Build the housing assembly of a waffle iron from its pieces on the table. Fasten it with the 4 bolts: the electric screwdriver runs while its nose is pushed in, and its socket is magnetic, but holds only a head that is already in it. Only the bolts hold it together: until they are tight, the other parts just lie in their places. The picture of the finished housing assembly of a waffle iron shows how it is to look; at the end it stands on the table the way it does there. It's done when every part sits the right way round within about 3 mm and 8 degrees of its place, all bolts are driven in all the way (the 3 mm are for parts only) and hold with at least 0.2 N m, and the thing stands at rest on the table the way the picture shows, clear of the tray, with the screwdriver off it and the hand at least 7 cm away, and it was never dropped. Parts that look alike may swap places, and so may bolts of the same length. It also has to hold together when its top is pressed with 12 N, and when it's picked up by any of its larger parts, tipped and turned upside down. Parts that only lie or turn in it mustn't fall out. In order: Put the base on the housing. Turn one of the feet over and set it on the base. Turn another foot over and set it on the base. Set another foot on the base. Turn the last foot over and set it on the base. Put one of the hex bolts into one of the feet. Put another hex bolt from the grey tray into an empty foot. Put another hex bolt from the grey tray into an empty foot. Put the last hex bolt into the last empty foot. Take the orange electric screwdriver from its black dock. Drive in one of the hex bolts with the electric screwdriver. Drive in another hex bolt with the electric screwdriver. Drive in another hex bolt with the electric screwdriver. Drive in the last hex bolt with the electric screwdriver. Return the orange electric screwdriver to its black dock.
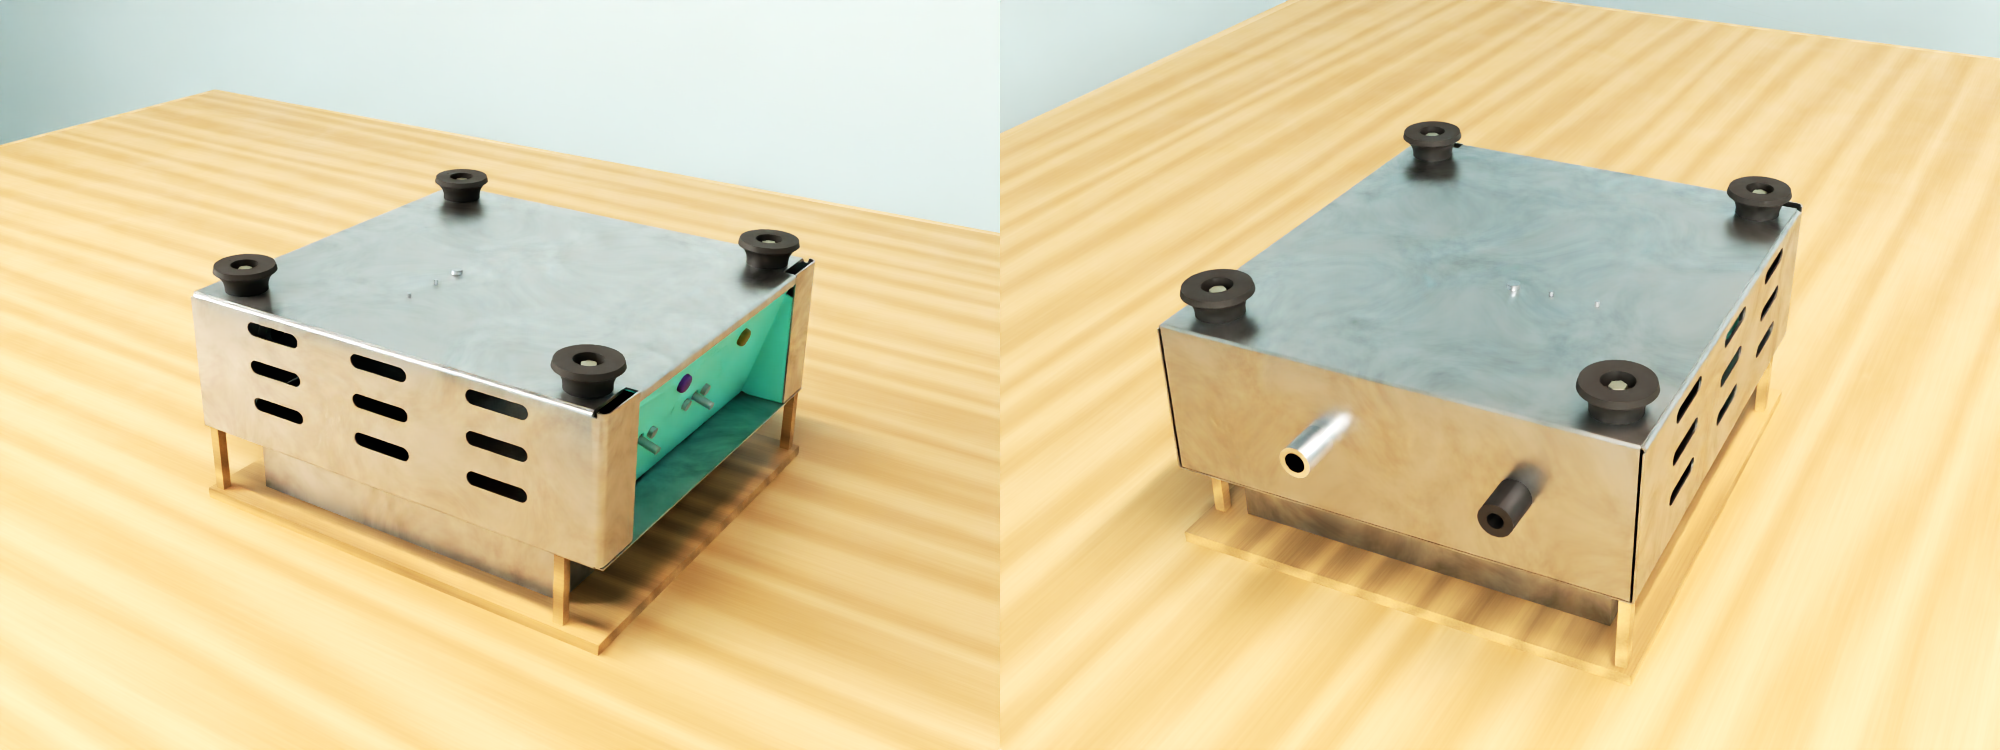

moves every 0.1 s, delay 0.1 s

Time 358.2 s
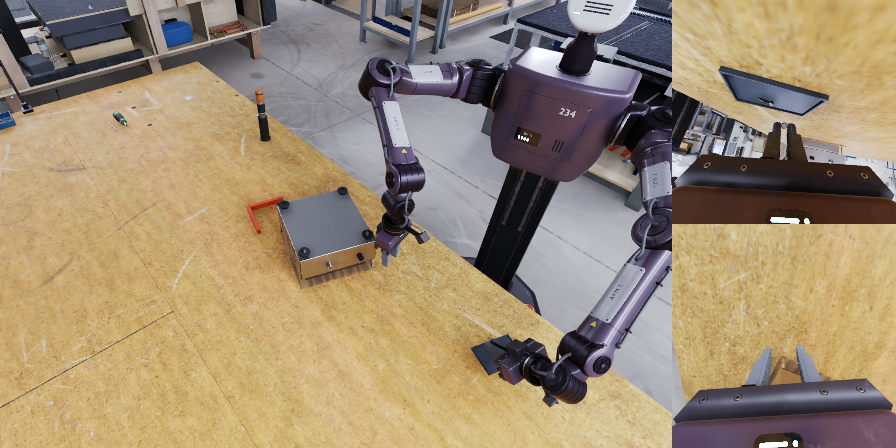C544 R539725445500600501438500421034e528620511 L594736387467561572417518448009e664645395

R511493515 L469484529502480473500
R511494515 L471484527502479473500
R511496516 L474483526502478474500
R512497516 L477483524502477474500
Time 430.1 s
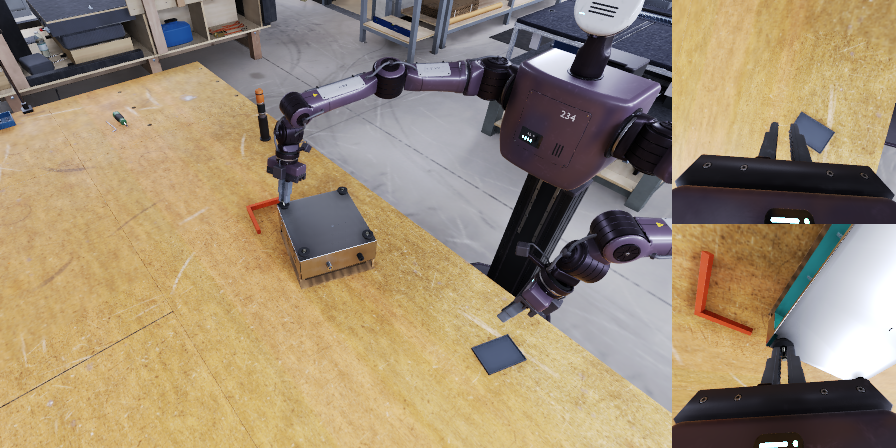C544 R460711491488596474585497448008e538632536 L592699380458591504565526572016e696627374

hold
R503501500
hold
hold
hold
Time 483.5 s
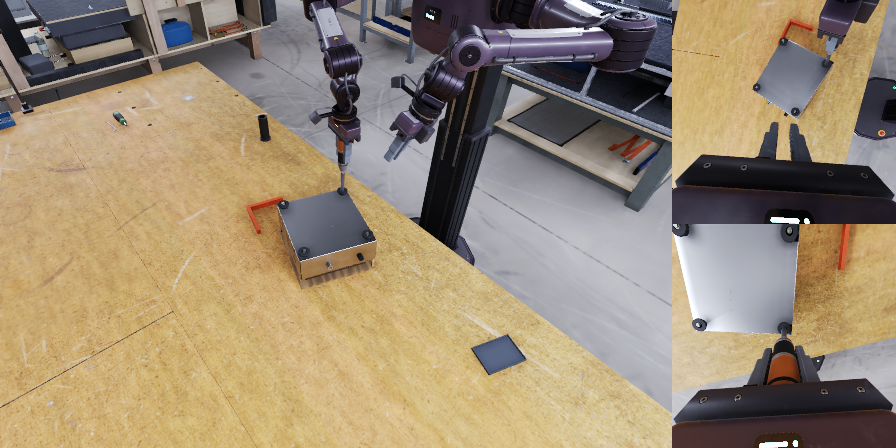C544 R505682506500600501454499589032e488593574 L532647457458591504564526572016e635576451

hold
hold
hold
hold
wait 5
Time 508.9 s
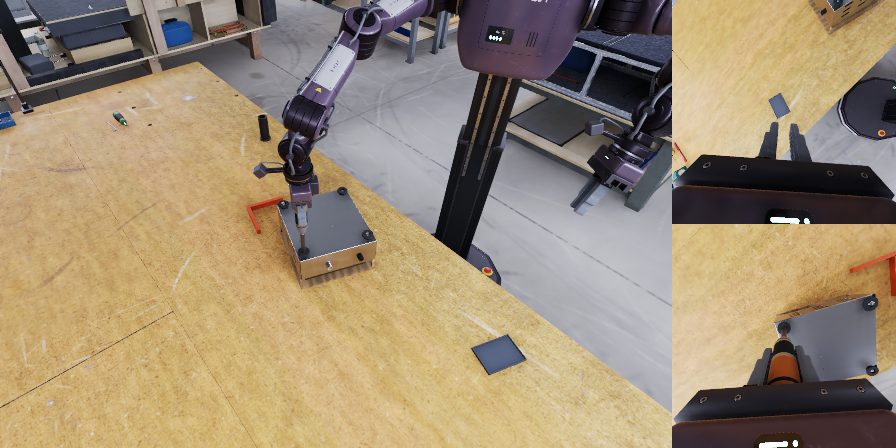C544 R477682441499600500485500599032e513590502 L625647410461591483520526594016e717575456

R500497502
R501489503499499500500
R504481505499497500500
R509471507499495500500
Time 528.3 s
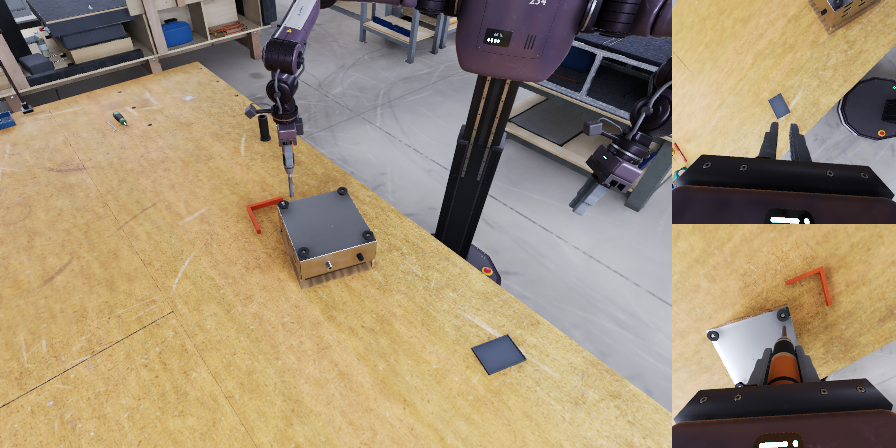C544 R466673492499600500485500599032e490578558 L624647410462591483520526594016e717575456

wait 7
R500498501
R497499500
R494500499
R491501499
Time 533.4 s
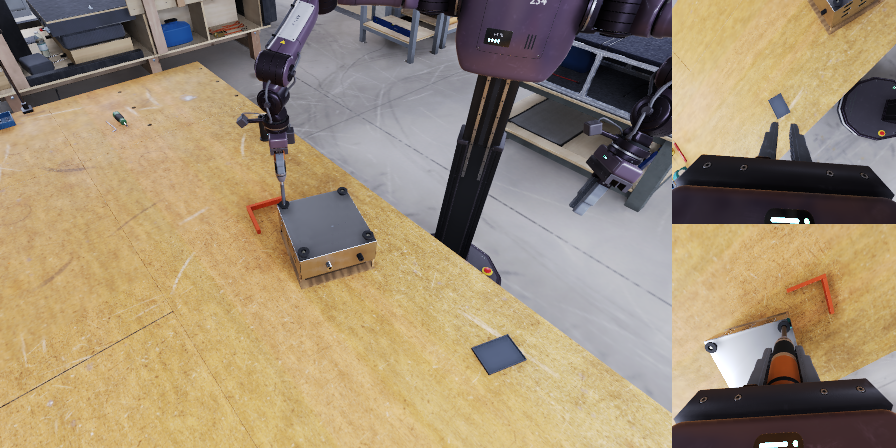C544 R460680490499600500485500599032e490580552 L624647410461591483520526594016e717575456

R501504501
R501505502
R501505502
R501505502
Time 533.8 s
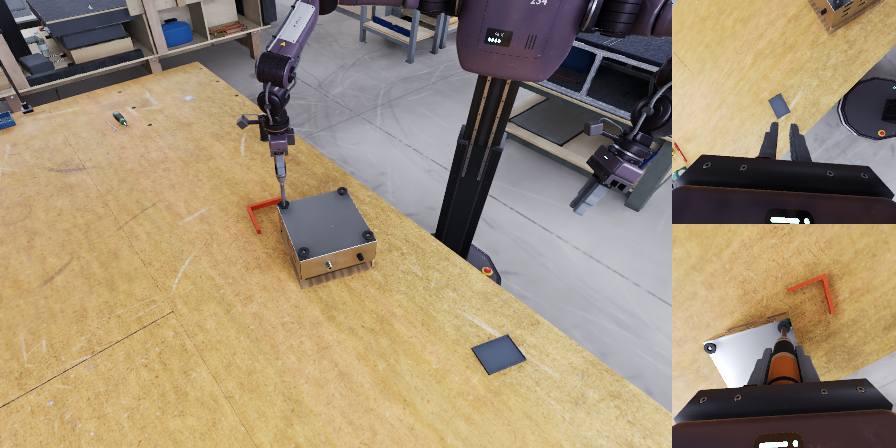C544 R460680490499600500485500599032e490580552 L624647410461591483520526594016e717575456

R501506502
hold
hold
R501506502
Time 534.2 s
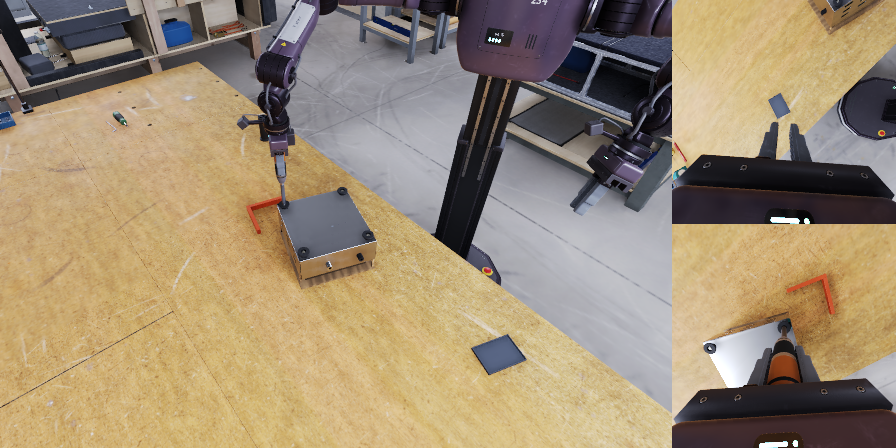C544 R460681490499600500485500599032e490581551 L625647410461591483520526594016e717575456

hold
R501506502
R501506502
hold
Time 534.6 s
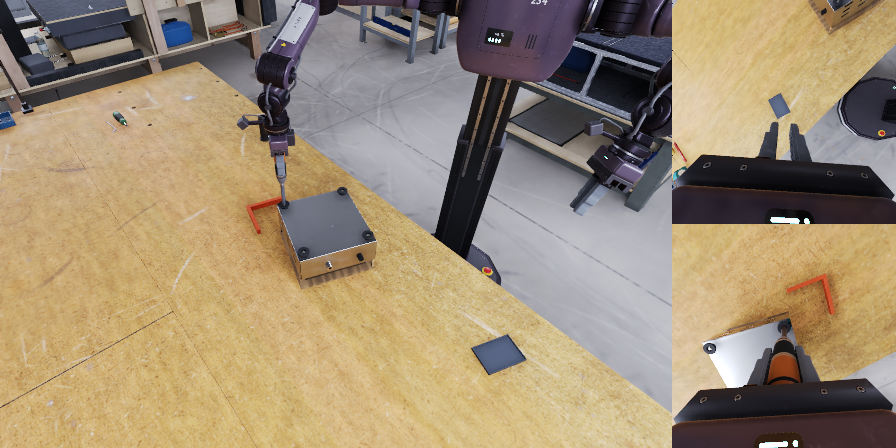C544 R460681490499600500485500599032e490581551 L625647410461591483520526594016e717575456

R501506502
hold
hold
Re500520502
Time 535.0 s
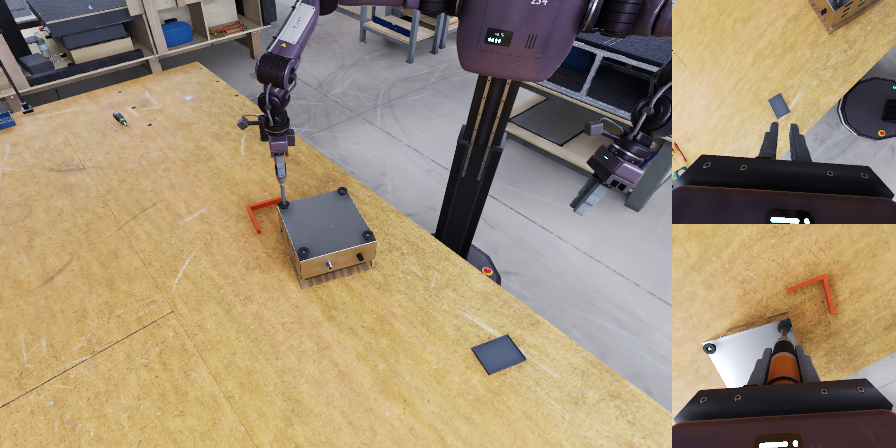C544 R460681490499600500485500599032e490581551 L625647410461591483520526594016e717575456

Le498500499
hold
hold
hold
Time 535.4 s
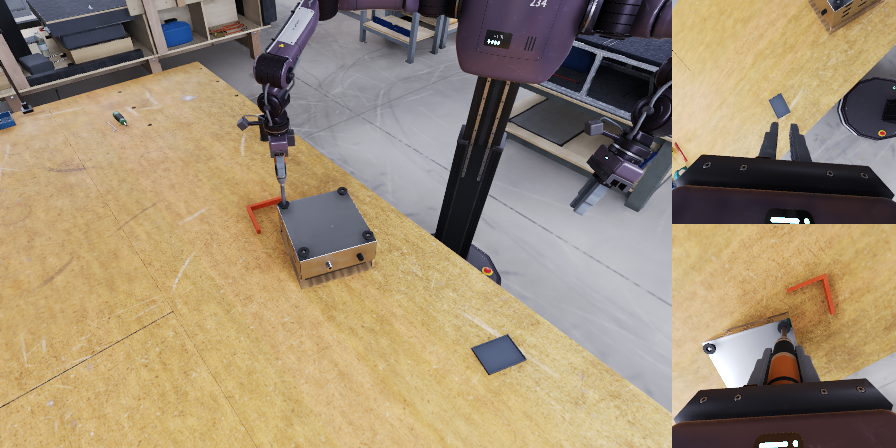C544 R460681490499600500485500599032e490585553 L624647410461591483520526594016e717575456

hold
hold
hold
R501505502
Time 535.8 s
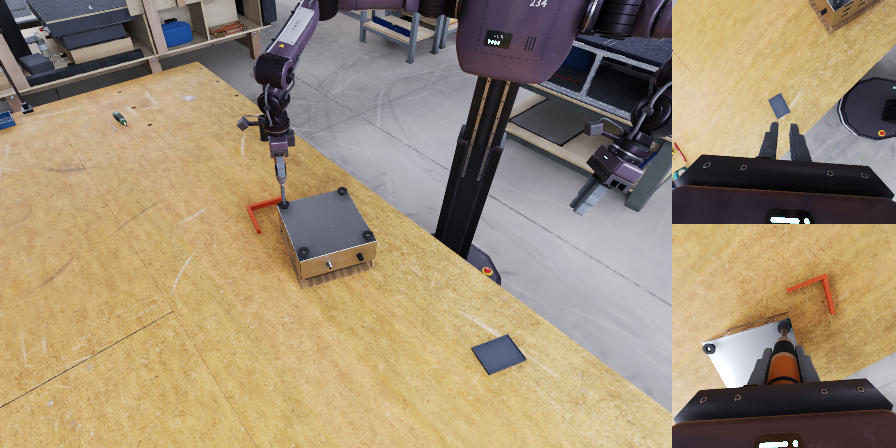C544 R460681490499600500485500599032e490585553 L624647410461591483520526594016e717575456

hold
R501506502
hold
R501507502
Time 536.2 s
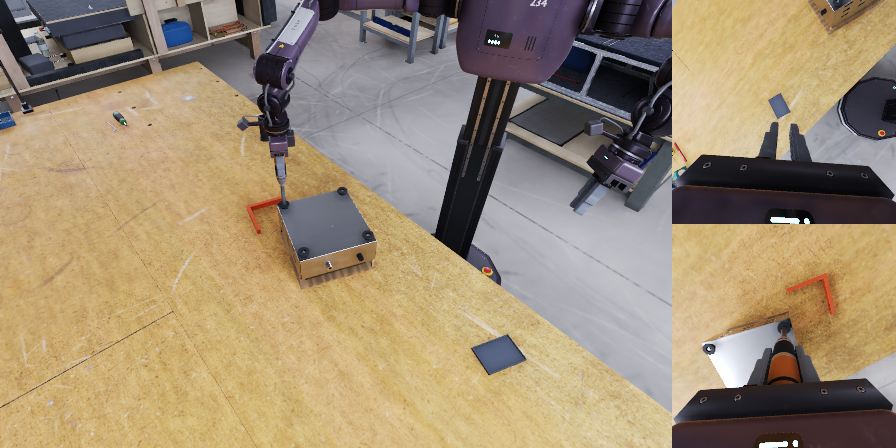C544 R460682490499600500485500599032e490585552 L625647410461591483520526594016e717575456

hold
hold
hold
R501507502
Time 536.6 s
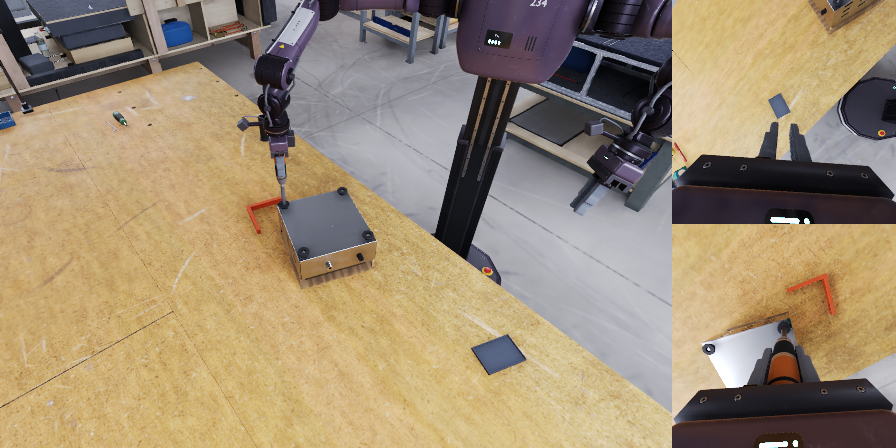C544 R460682490499600500485500599032e490585552 L625647410461591483520526594016e717575456

hold
hold
hold
R501507502
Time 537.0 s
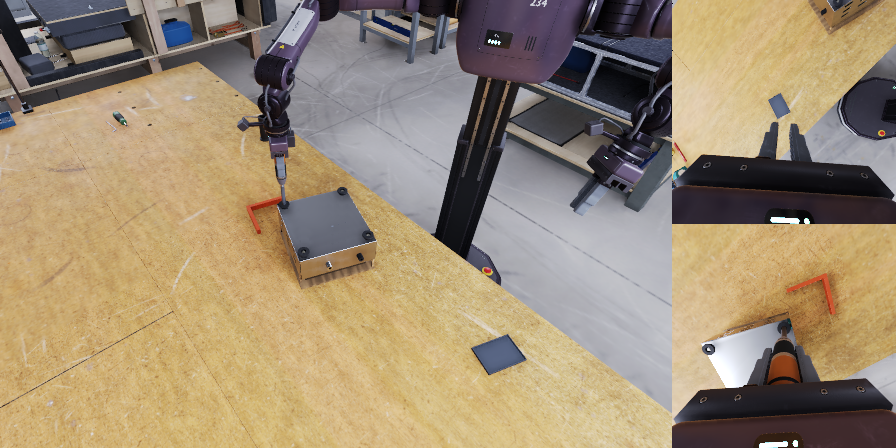C544 R460682490499600500485500599032e490585552 L625647410461591483520526594016e717575456

hold
hold
hold
hold
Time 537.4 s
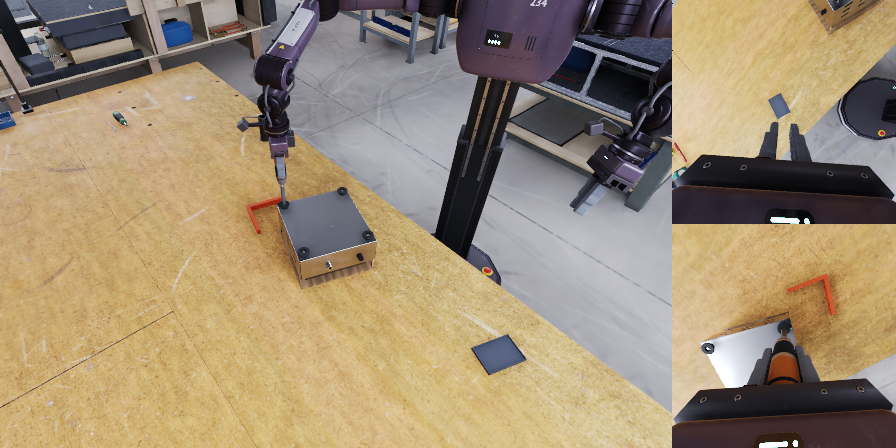C544 R460682490499600500483500599032e490585552 L625647410461591483520526594016e717575456

hold
R501507502
hold
hold
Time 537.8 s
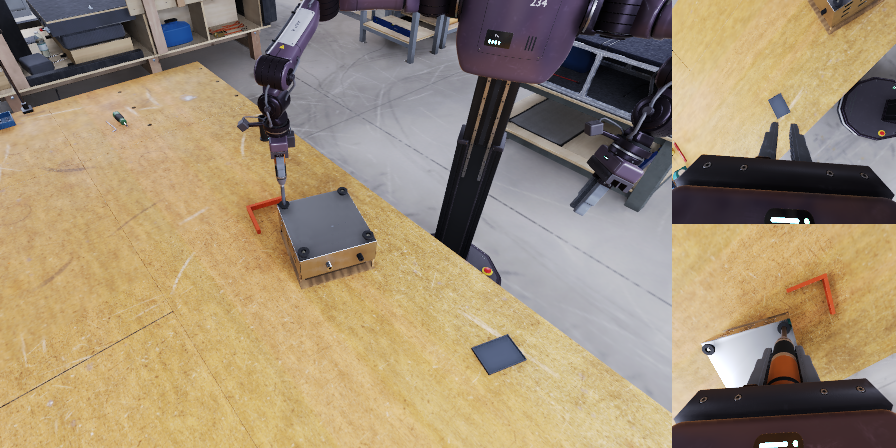C544 R460682490499600500485500599032e490585552 L625647410461591483520526594016e717575456

hold
Re502525503
hold
hold
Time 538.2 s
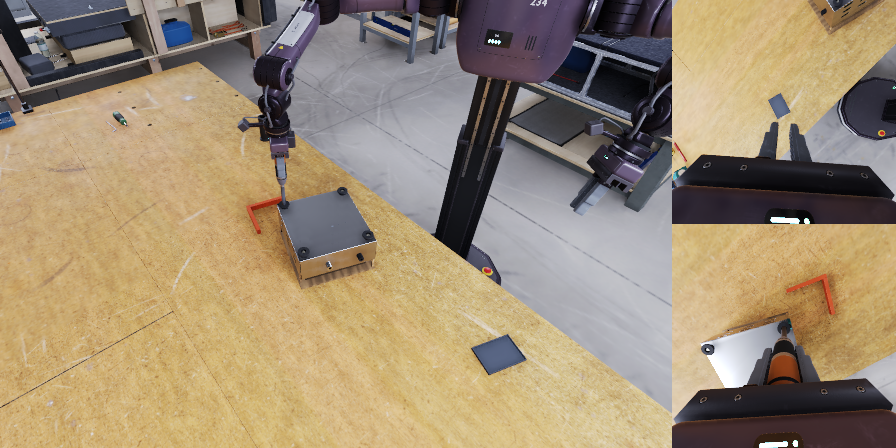C544 R460682490498600501484499599032e490590553 L625647410461591483520526594016e717575456

hold
hold
hold
hold
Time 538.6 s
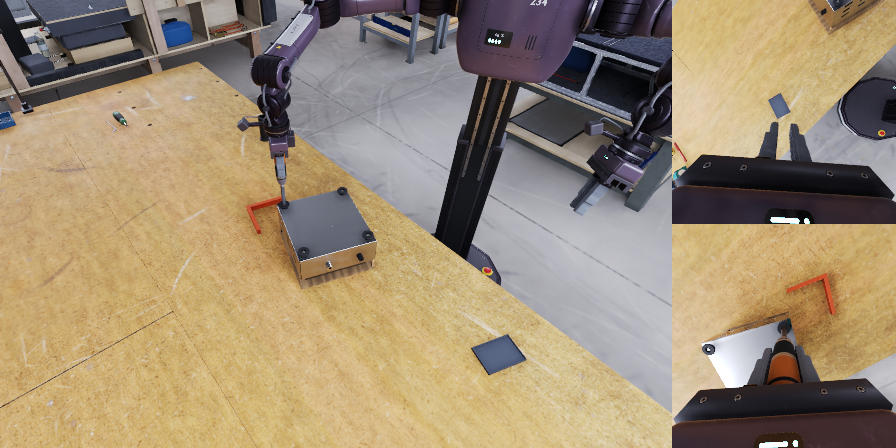C544 R460682490499600500485500599032e490590554 L625647410461591483520526594016e717575456

hold
hold
hold
hold
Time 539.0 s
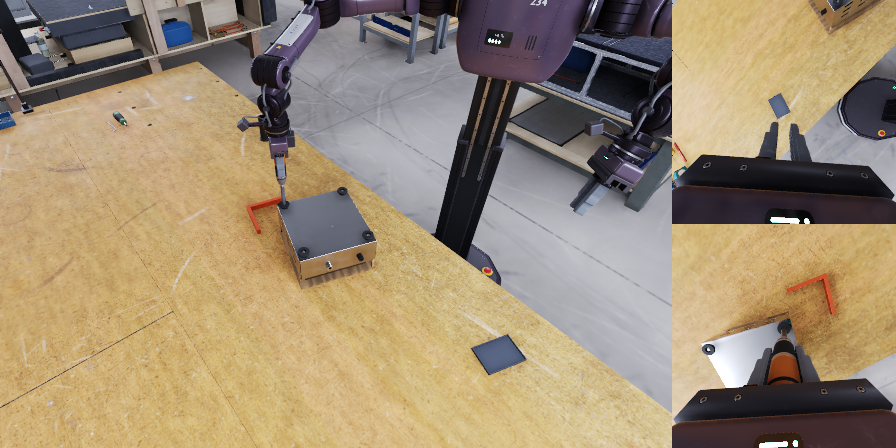C544 R460682490499600500485500599032e490590554 L625647410461591483520526594016e717575456

hold
hold
hold
hold
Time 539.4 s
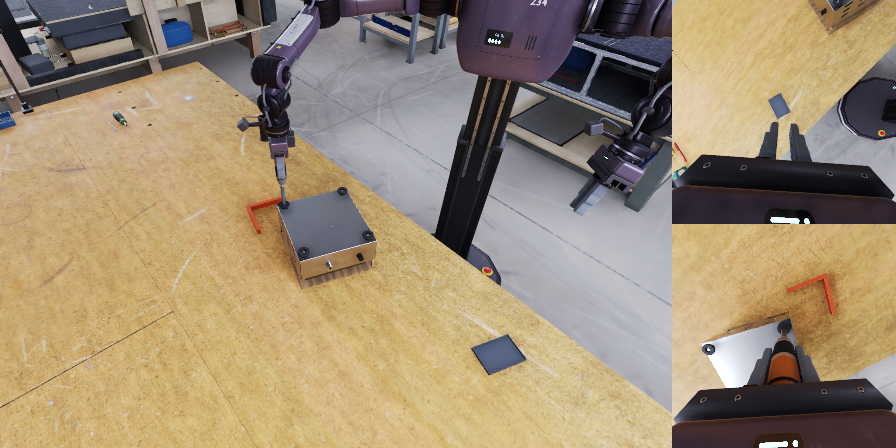C544 R460682490499600500485500599032e490590554 L625647410461591483520526594016e717575456

hold
hold
hold
hold
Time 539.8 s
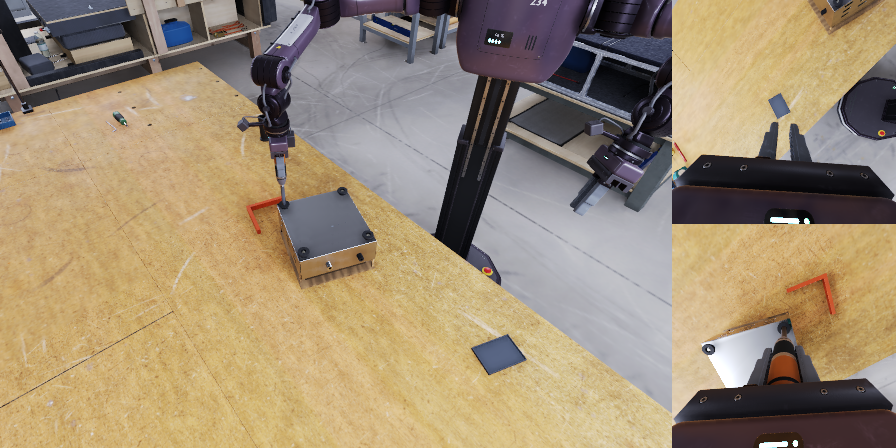C544 R460682490499600500485500599032e490590554 L625647410461591483520526594016e717575456

hold
hold
hold
hold
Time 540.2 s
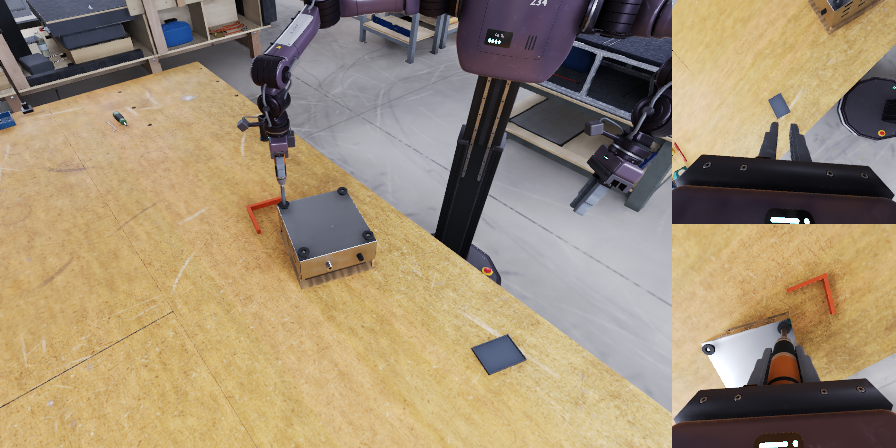C544 R460682490499600500485500599032e490590554 L625647410461591483520526594016e717575456

hold
hold
hold
hold
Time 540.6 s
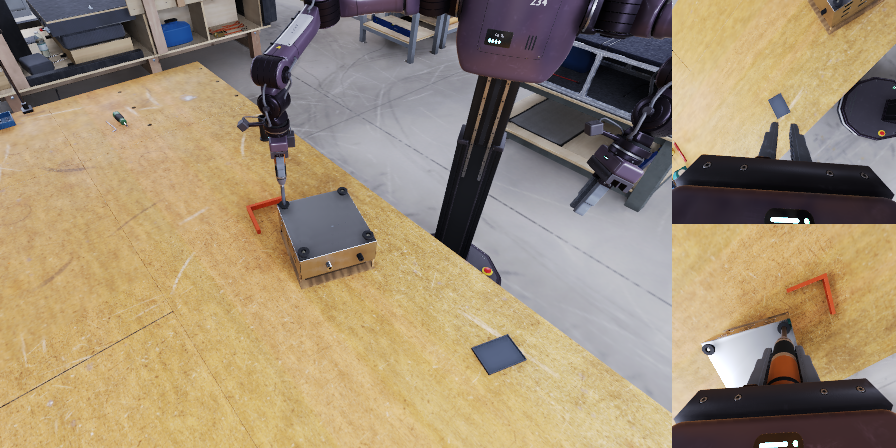C544 R460682490499600500485500599032e490590554 L625647410461591483520526594016e717575456

hold
hold
hold
hold
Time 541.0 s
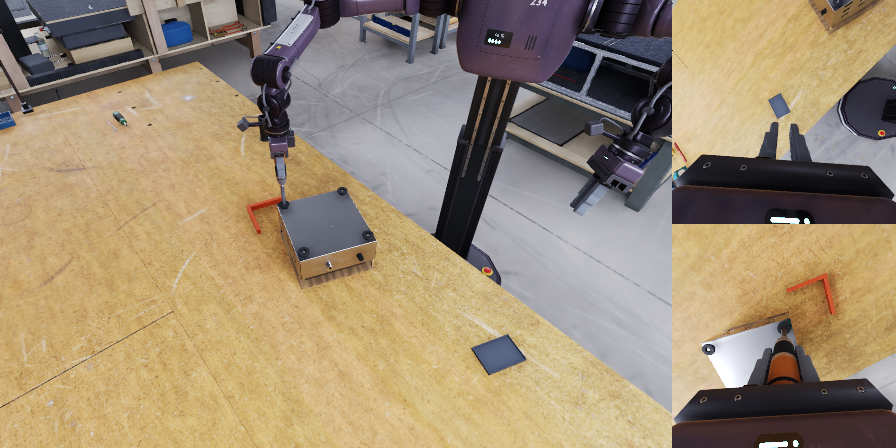C544 R460682490499600500485500599032e490590554 L625647410461591483520526594016e717575456

hold
hold
hold
hold
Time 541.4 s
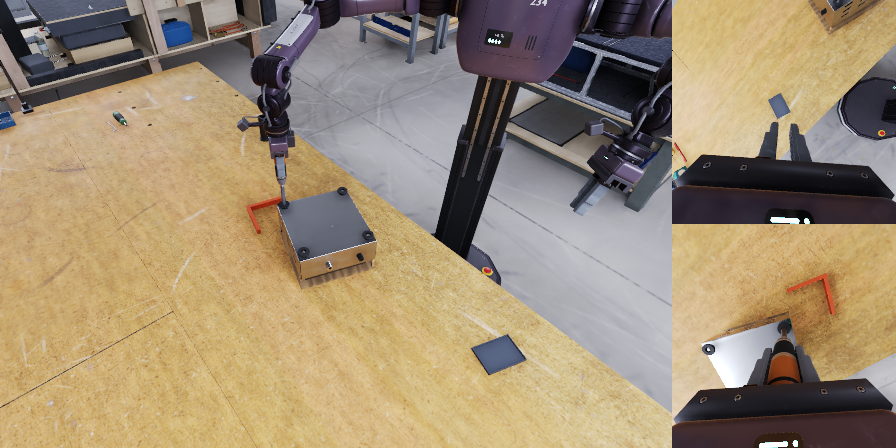C544 R460682490499600500485500599032e490590554 L625647410461591483520526594016e717575456

hold
hold
hold
hold
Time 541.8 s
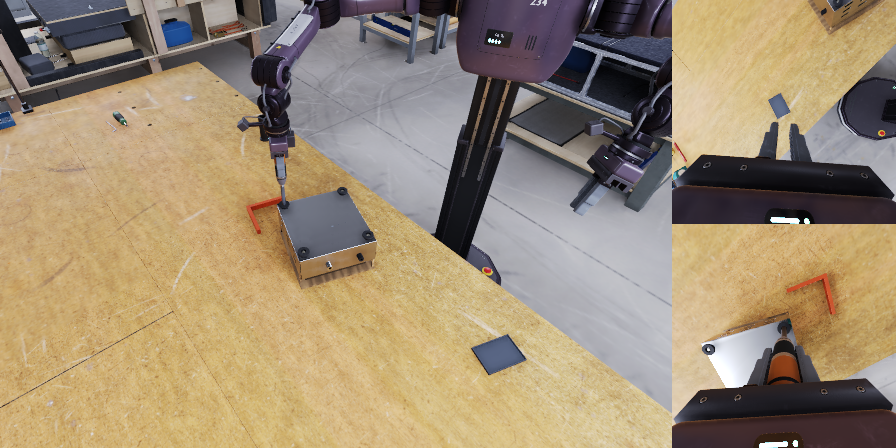C544 R460682490499600500485500599032e490590554 L625647410461591483520526594016e717575456

hold
hold
hold
hold
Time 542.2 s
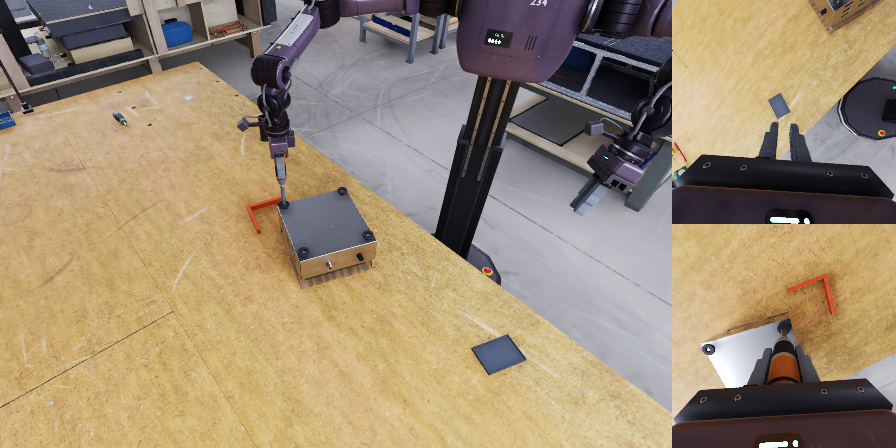C544 R460682490499600500485500599032e490590554 L625647410461591483520526594016e717575456

hold
hold
hold
hold
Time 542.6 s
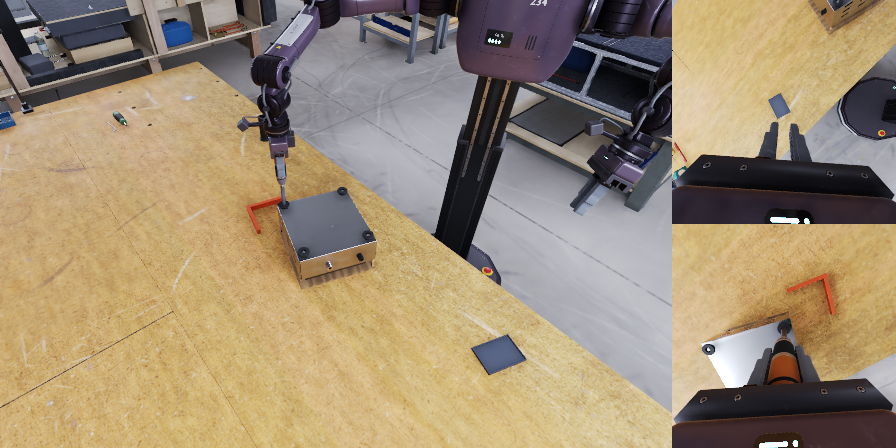C544 R460682490499600500485500599032e490590554 L625647410461591483520526594016e717575456

hold
hold
hold
hold
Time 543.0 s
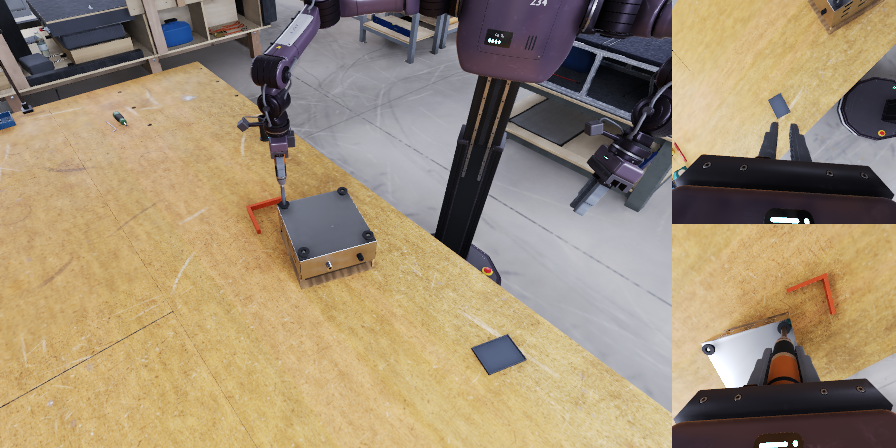C544 R460682490499600500485500599032e490590554 L625647410461591483520526594016e717575456

hold
hold
hold
hold
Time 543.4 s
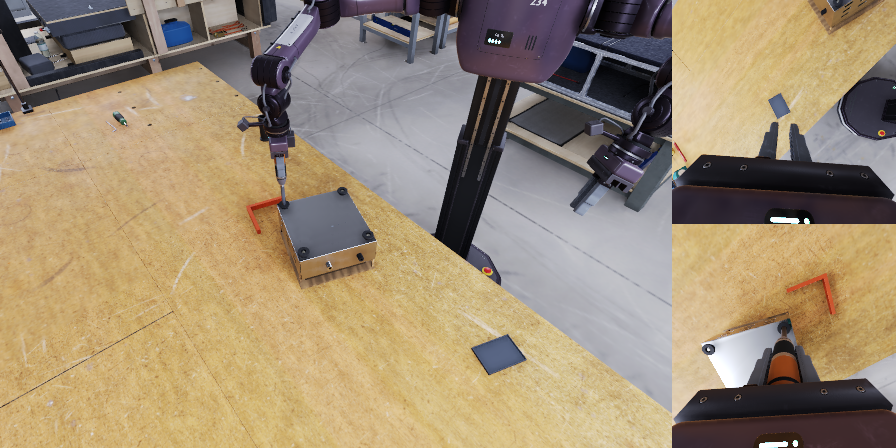C544 R460682490499600500485500599032e490590554 L625647410461591483520526594016e717575456

hold
hold
hold
hold
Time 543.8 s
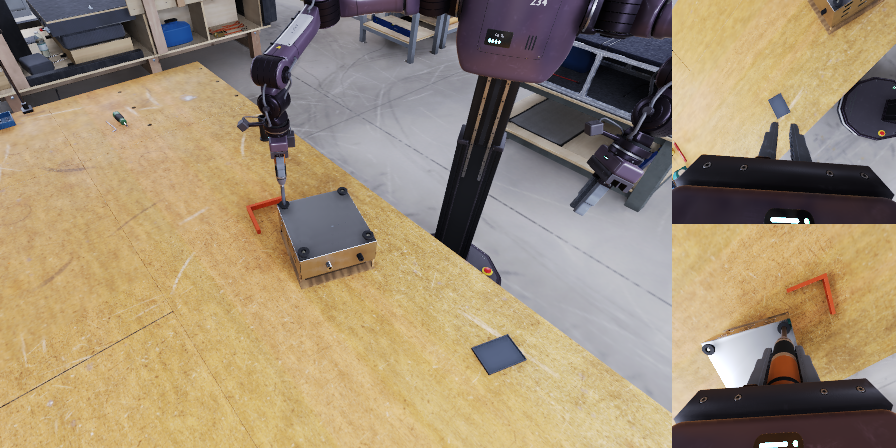C544 R460682490499600500485500599032e490590554 L625647410461591483520526594016e717575456

hold
hold
hold
L500500500
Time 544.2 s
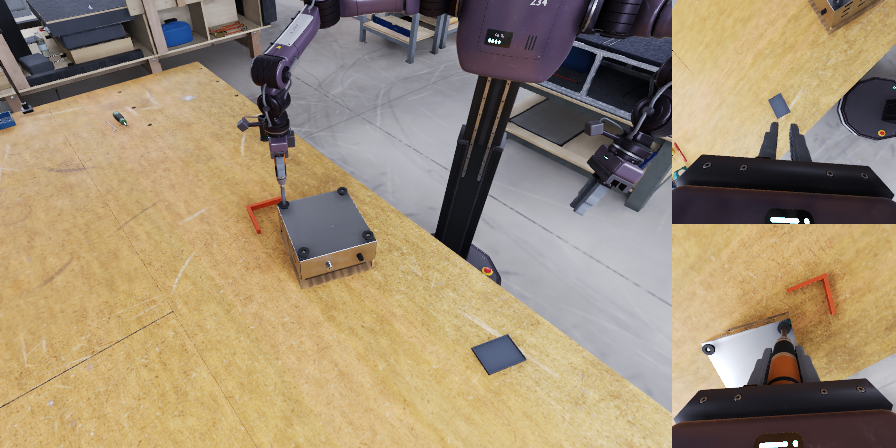C544 R460682490499600500485500599032e490590554 L625647410461591483520526594016e717575456

R501506502 L504503499
R502504501 L510507498
R501500501 L517513495
R501496502 L523518493
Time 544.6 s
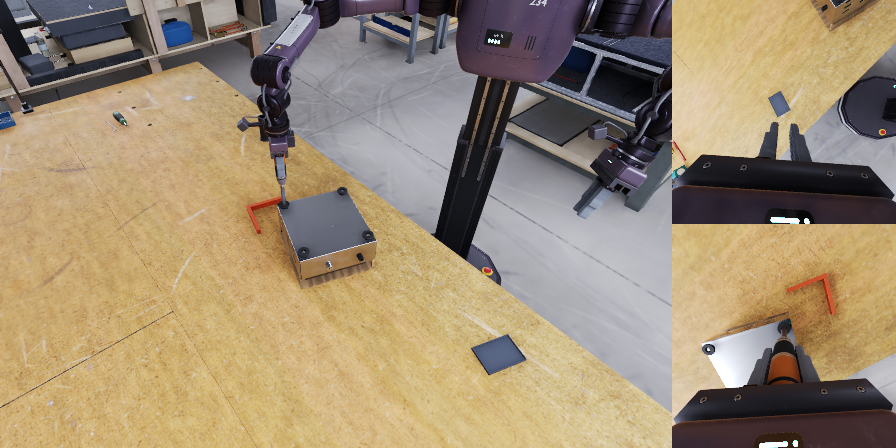C544 R460682490499600500485500599032e490590554 L629650408462591483520526594016e719576458

R501492502 L529524490
R502489502 L533528488
R502483501 L536529489
R503482501 L537528489
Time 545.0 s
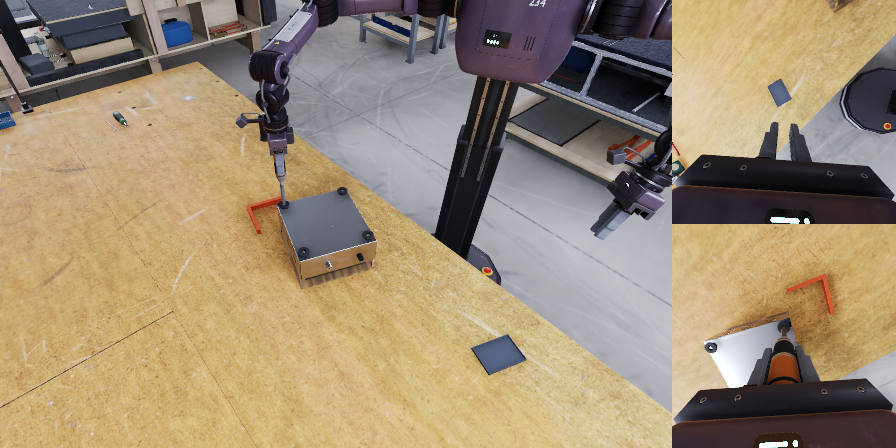C544 R459678490499600500485500599032e490589555 L642662403462591483521526594016e724580463

R504482499500498500500 L536527487
R504483496500496500500 L536528486
R505485491501495499500 L535528486
R507486487501493499500e500493484 L535528486
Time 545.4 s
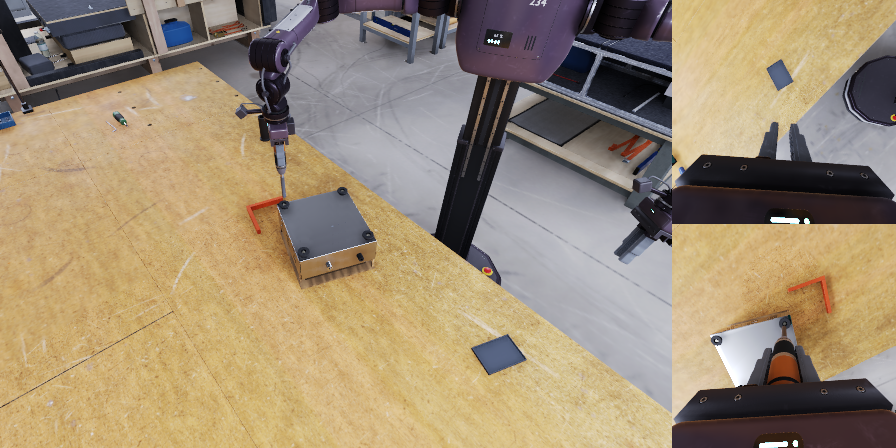C544 R461671488500600501480499598032e490588554 L658675397461591483521526594016e726583465

R509488484500492500500 L535529487e496503495
R510489483500491500500 L535528488
R509493485500491499500 L531524488
R508496488500492499500e502494483 L526522492
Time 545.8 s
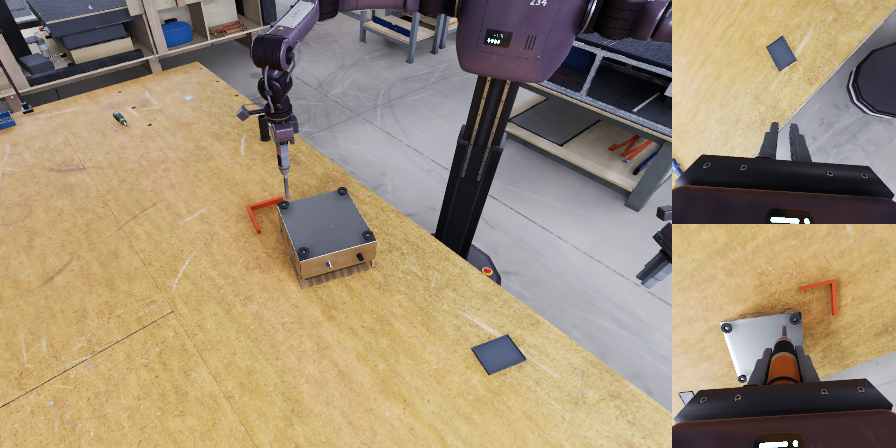C544 R464667481501600501466499594032e490584547 L673688391461591483521526594016e725586464

R506497491500494500500 L518514494
R503498495500496500500 L512509497
L506504500
R501498502
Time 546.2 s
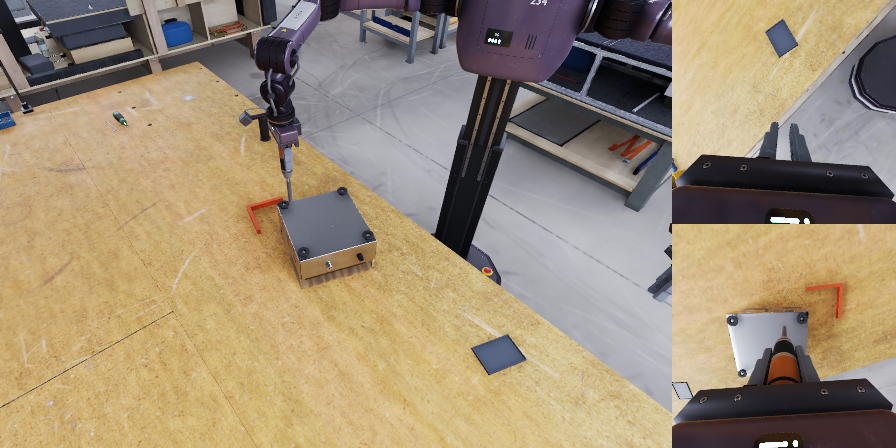C544 R466666478501600502460499592032e490583544 L679693388461591483521526594016e724587462

R501498502
hold
hold
hold
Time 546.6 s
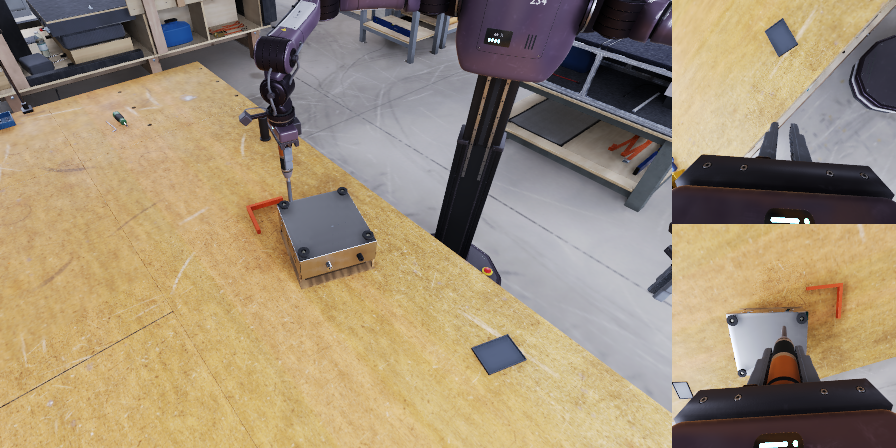C544 R466666478501600501460499592032e490583545 L678692389462591483520526594016e724587462

hold
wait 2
L501499501
B500499498
B498494487
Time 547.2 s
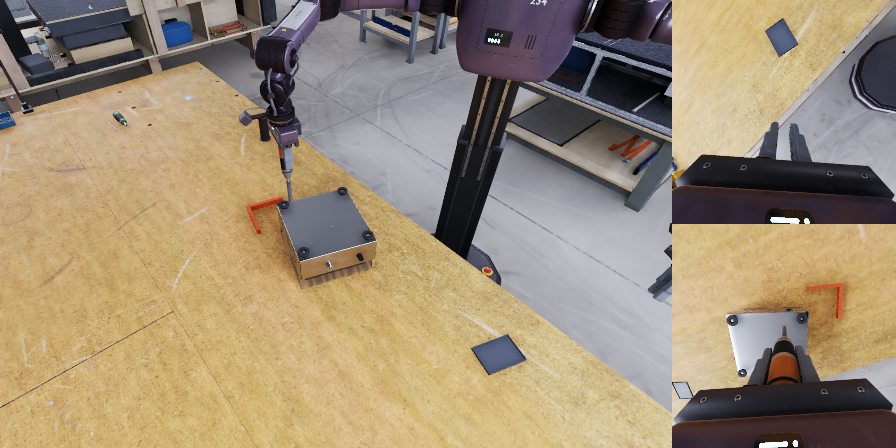C544 R466666478501600501461499592032e490583545 L678692388461591483521526594016e723587462

B495487471
B493481456
B491475444
B489472436
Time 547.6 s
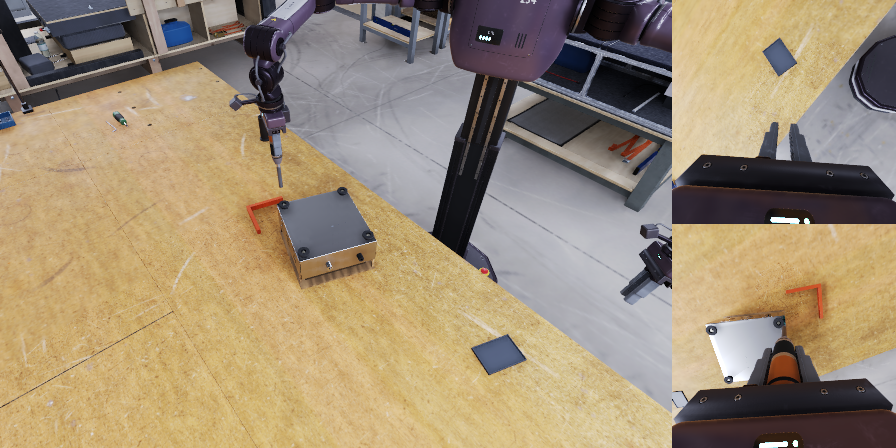C544 R452666504501600502473499596032e484583568 L651693388459591488532526591016e705587456

B489471434
B489472436
B490475443
B492480454
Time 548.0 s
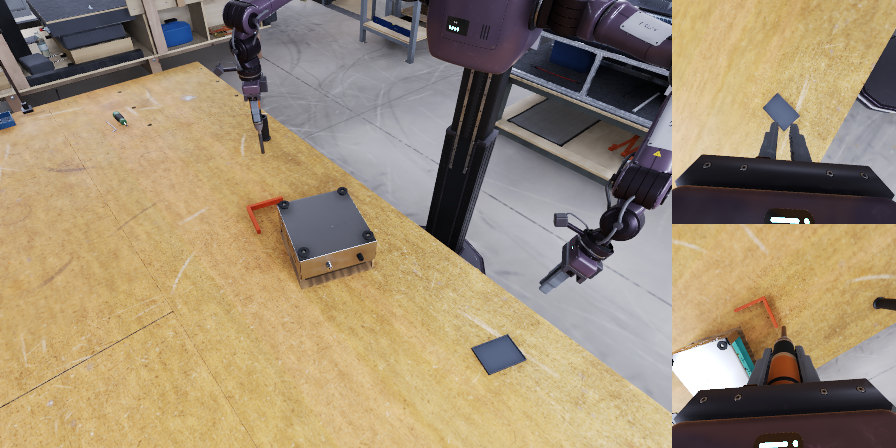C544 R436667549502600501492500600032e481583604 L608692396458591496550526583016e676587452

B495486468
B498493484
B500496491
B501492482
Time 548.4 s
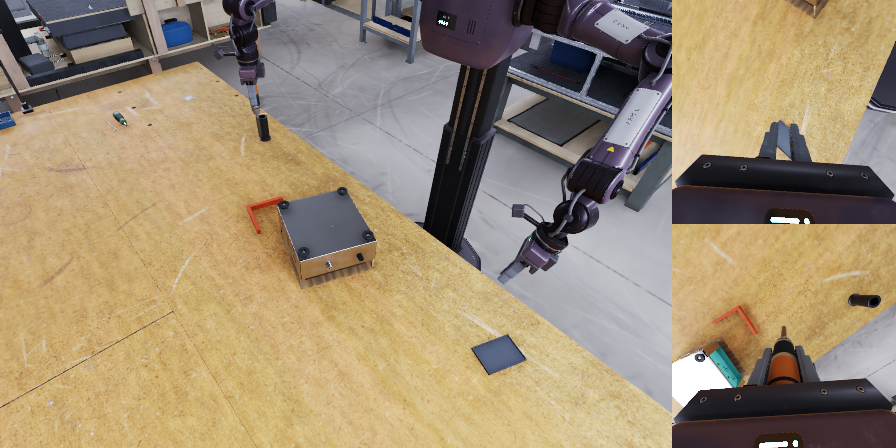C544 R433666564502600501499499600032e481583616 L595692400458591499555526579016e665587451

B501484466
R498500506499500500500 B501477451
B501472441
R497502508 B500469435
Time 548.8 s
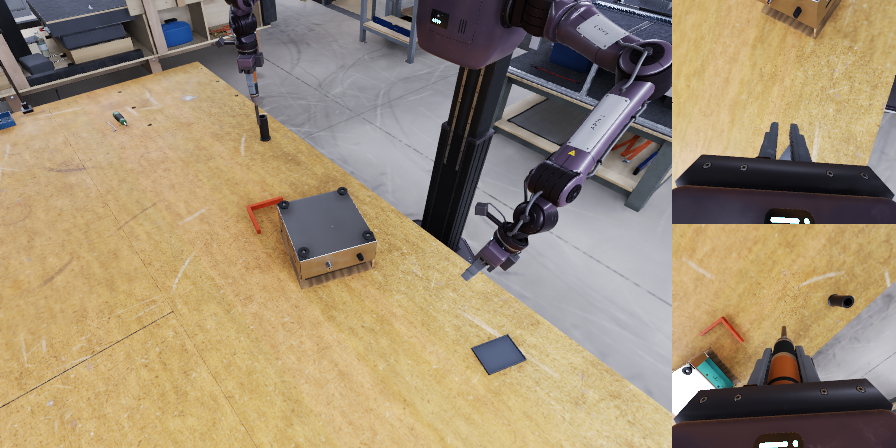C544 R427666594501600501513499599032e482583640 L564693409458591505566526571016e641587450

B500468434
B500471438
B500475447
B500481460
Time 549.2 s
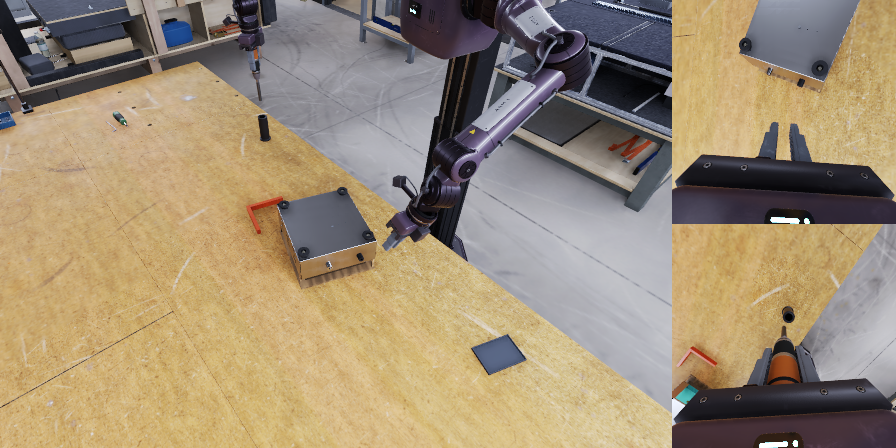C544 R425667639502600500531500595032e489583672 L525692431460591512578526557016e608587456

B501489475
hold
hold
hold
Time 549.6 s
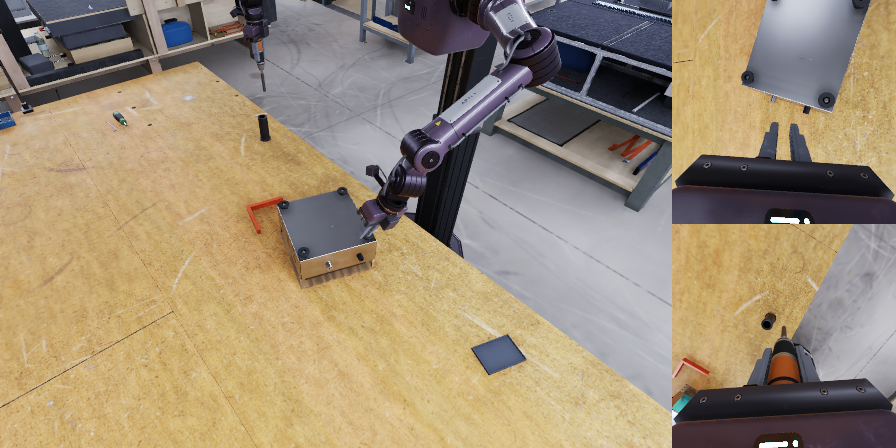C544 R426666648502600500535500594032e491583679 L517692436461591514580526553016e601587458

hold
hold
hold
hold
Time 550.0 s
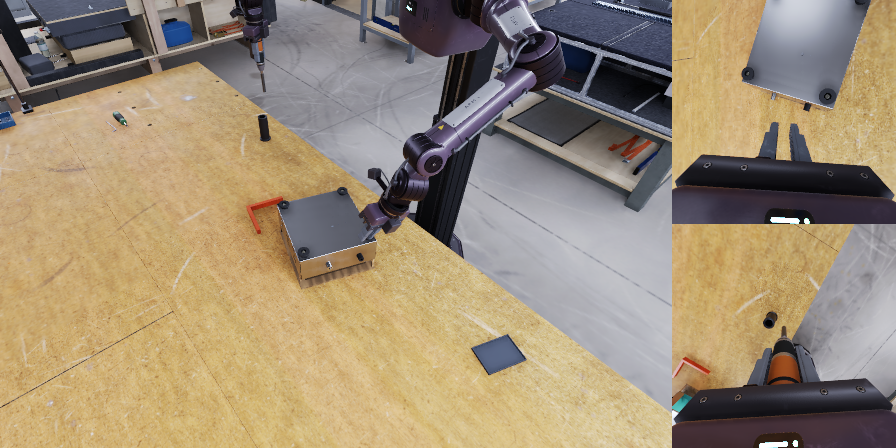C544 R427666647502600500535500594032e491583679 L517692435460591514580526554016e601587457

hold
hold
hold
hold
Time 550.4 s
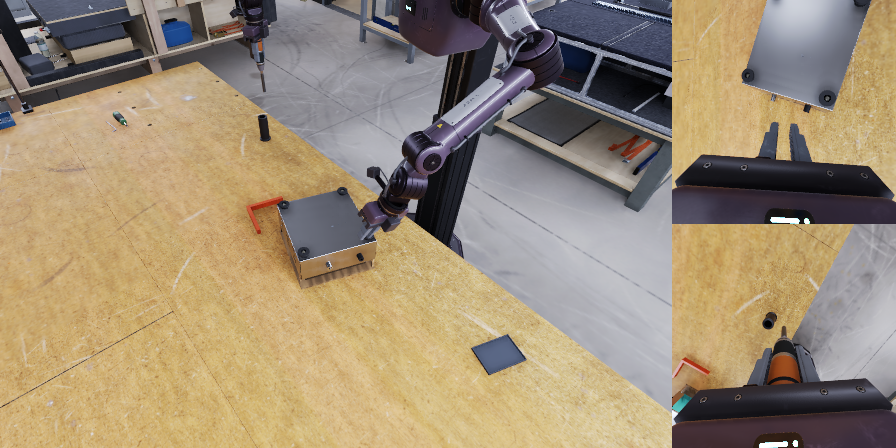C544 R426666647502600500535500594032e491583679 L517692435460591514580526554016e601587457

hold
hold
hold
hold
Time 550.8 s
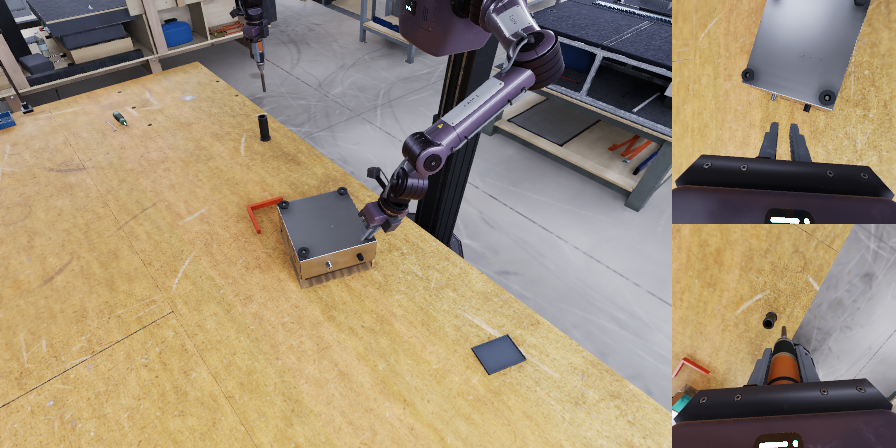C544 R426666648502600500535500594032e491583679 L517692436460591514580526554016e601587457

hold
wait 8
R501501497
R501505493
R499510487e491498487
